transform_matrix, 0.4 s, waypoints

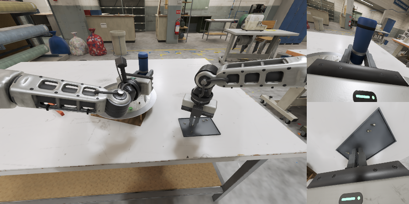R 451 -192 21, 0 0 -100, -48 -88 0, 6. L 576 -9 193, 93 -38 -1, -38 -93 0, 34. Base. Head -4 38. Camera 126 -6 396, 78 -6 -62, -7 -100 0
right matrix: 0.876 -0.482 -0.001 0.451 -0.482 -0.876 0.000 -0.192 -0.001 0.000 -1.000 0.021; gripper: 0.006
left matrix: 0.010 -0.380 0.925 0.576 0.001 -0.925 -0.380 -0.009 1.000 0.005 -0.008 0.193; gripper: 0.034
base: 0.000 0.000 0.000
head: -0.072 0.665

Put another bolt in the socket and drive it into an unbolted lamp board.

right matrix: 0.876 -0.482 -0.002 0.452 -0.482 -0.876 0.000 -0.194 -0.002 0.001 -1.000 0.016; gripper: 0.011
left matrix: 0.009 -0.379 0.925 0.576 0.001 -0.925 -0.379 -0.009 1.000 0.005 -0.008 0.194; gripper: 0.000
